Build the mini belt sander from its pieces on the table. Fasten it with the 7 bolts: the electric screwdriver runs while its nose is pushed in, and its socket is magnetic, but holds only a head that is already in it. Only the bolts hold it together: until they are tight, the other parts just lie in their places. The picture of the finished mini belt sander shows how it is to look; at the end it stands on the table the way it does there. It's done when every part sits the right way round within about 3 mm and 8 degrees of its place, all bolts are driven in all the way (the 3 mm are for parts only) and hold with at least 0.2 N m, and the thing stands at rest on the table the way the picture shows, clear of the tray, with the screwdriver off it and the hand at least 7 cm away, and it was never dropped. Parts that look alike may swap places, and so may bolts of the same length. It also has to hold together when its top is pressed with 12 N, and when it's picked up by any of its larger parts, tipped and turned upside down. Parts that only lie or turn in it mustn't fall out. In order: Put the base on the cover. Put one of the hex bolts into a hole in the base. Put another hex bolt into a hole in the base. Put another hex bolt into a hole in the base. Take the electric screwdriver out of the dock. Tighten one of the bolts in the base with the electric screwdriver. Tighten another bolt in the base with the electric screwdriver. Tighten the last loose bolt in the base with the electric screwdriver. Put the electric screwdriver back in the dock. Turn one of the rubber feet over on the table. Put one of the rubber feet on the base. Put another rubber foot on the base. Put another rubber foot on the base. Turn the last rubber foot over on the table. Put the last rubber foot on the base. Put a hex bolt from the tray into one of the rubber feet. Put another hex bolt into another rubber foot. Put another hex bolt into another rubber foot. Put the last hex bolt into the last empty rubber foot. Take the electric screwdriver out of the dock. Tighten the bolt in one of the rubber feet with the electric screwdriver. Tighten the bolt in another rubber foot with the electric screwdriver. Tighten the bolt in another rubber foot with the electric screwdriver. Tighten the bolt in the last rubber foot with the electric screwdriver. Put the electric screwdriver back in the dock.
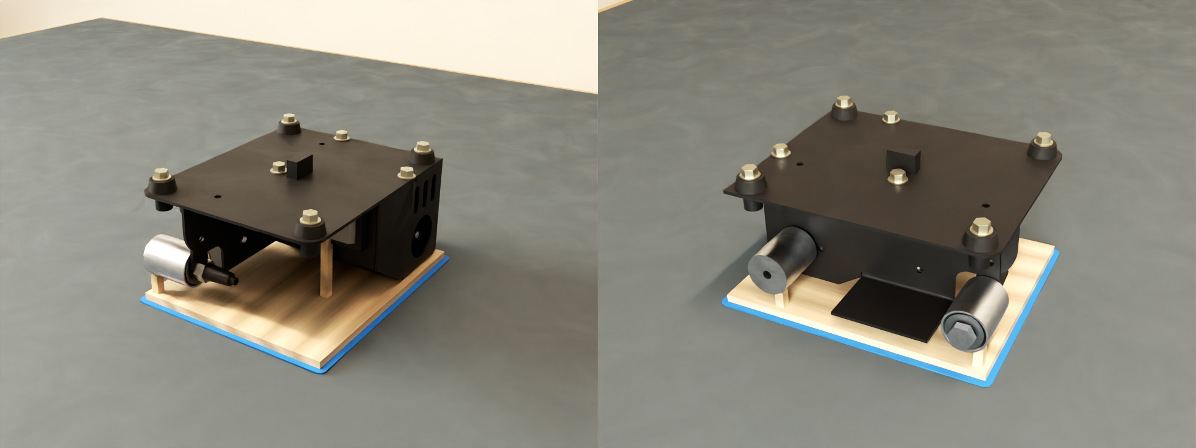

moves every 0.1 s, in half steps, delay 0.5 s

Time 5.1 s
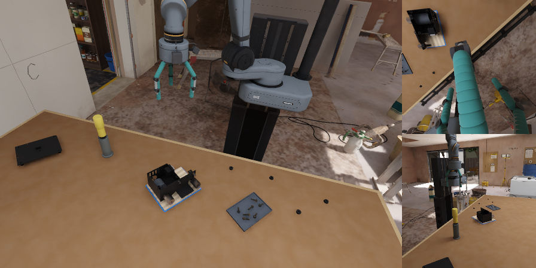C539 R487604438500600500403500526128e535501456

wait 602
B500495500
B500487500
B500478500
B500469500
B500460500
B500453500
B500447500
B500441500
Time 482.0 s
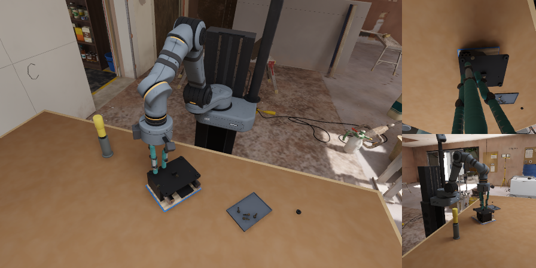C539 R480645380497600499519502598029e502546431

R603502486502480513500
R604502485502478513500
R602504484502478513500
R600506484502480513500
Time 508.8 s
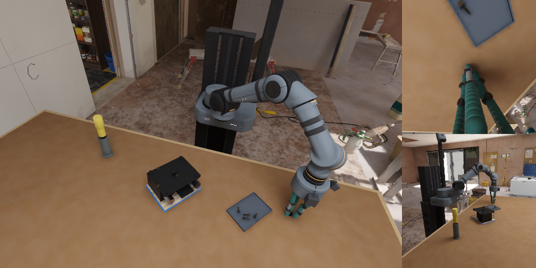C539 R602674357500600500430500571017e573570398

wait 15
R500498500
R500488500
R499476502
R493452500
R481434501500502500500
R454426499500508500500
R427432501502514501500
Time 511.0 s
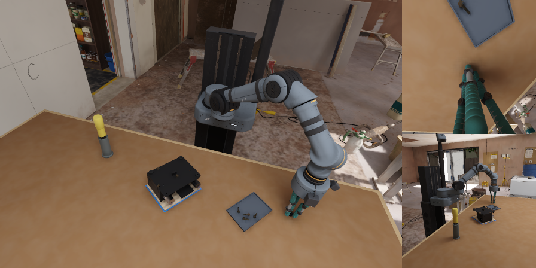C539 R602673357500600500430500571016e572570398

R408446502502516501500
R401458502502516501500
R398470503502518501500
R397476502502518501500
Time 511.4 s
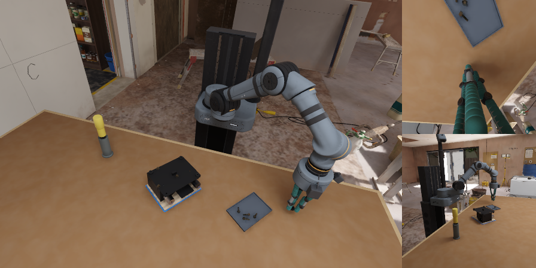C539 R599662357500600500431500572016e570565401

R393480500502520501500
R393484500502518501500
R395486501501518503500
R394486503501518503500
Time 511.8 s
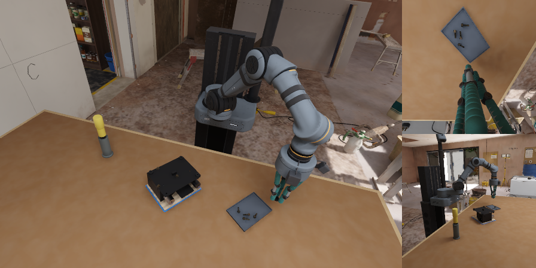C539 R580651358500600500440501580016e556556406

R392488502500520500500
R392490499500520500500
R393494497502518501500
R394496498502518501500
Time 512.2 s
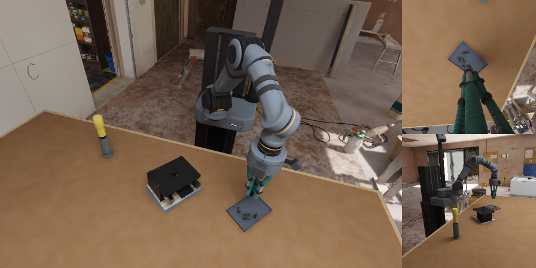C539 R557647358500600500451500587016e542552410

R396498499500520500500
R393498500499520502500
R391502501499518502500
R391506504502518501500
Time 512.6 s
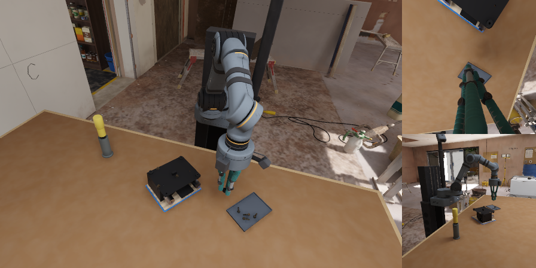C539 R534644359500600500464500593016e530550413

R400512501500518500500
R413518502499516502500
R439528501499510502500
R464536502499506502500
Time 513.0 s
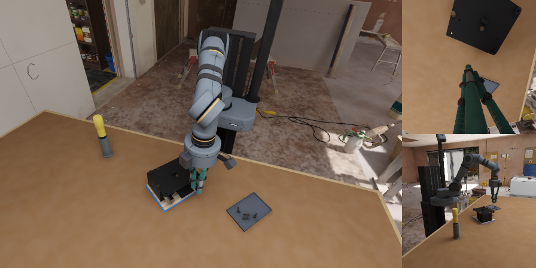C539 R508644359500600500479500598016e515551414

R484532500
R496520500
R500508500
R502502501
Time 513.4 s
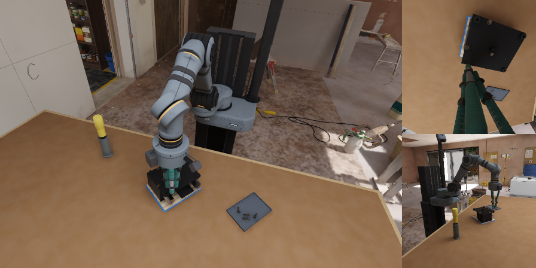C539 R489648360500600500491500600016e505554412

hold
hold
hold
hold
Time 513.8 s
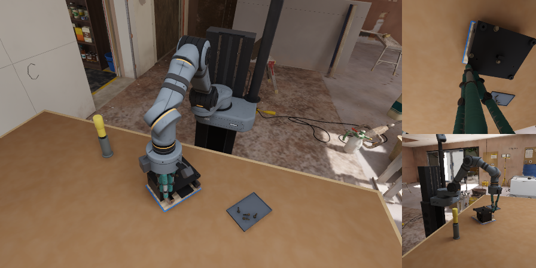C539 R487653360500600500492500600016e504555411

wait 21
R500502500
R501504503
R500508504
R501506503
R500504500
hold
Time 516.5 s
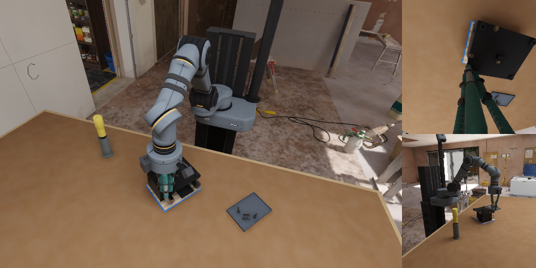C539 R487653360500600500492500600016e504555411

hold
hold
hold
hold
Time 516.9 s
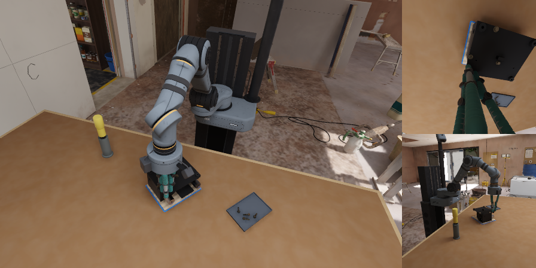C539 R487654361500600500492500600016e504555411

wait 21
R500502500500500500508
hold
hold
hold
hold
hold
hold
hold
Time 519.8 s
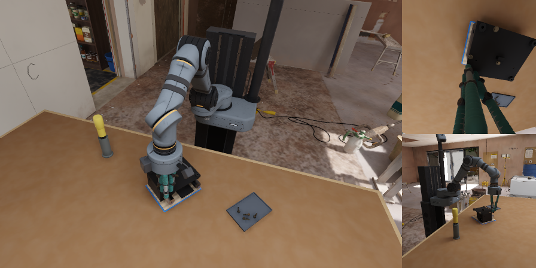C539 R488654361500600500492500600022e504555411

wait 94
R501496498
R501486498
R504474500500496500497
R513466501500488500500
R525466501500480500500
R536476498500470500500
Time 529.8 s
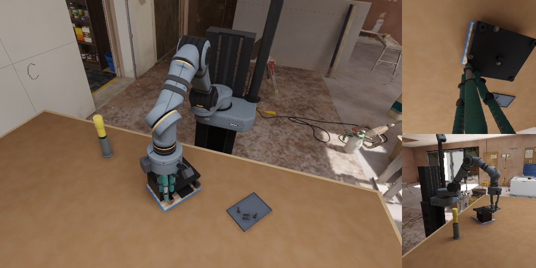C539 R488654360500600500492500600024e504555411

R543488498500464500500
R546496497503462499500
R547498495503462499500
R545498494500462500500
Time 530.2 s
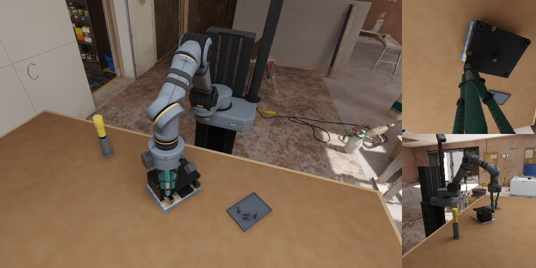C539 R490648360500600500484500599021e506553413

R546500497500462500500
R545502499500462500500
R543502498501464498500
R543502498501464498500
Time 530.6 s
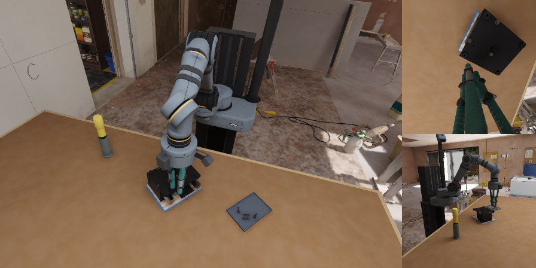C539 R499646360500600500460500592021e510552414

R545504499500462500500
R545506499498462499500
R545506499498462499500
R544506496500464500500
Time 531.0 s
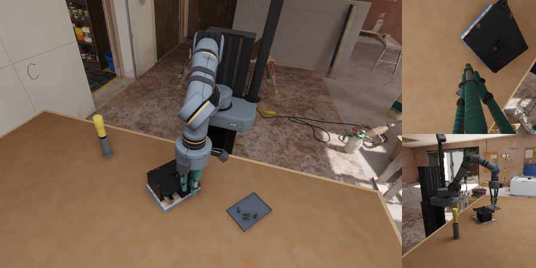C539 R508646359499600500436500577021e514551413

R546506497501462498500
R547508495501462498500
R546508497500462500500
R546510497500462500500
